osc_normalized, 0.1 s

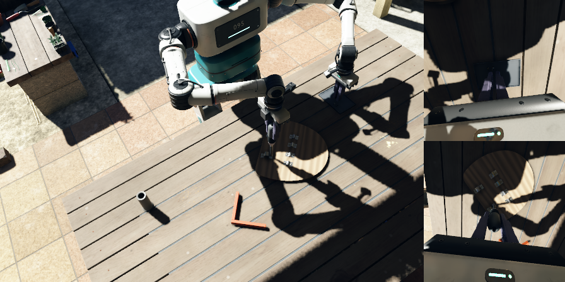R 484 -83 183, 0 0 -100, 100 -1 0, 31. L 412 339 39, -1 3 -100, -100 -4 1, 8. Base. Camera 1113 -584 1287, -54 21 -81, 51 85 -12

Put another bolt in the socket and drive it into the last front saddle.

[-0.001, -0.007, 0.000, 0.000, 0.000, 0.000, 0.66, 0.000, 0.000, 0.000, 0.000, 0.000, 0.000, 0.86, 0.000, 0.000, 0.000]
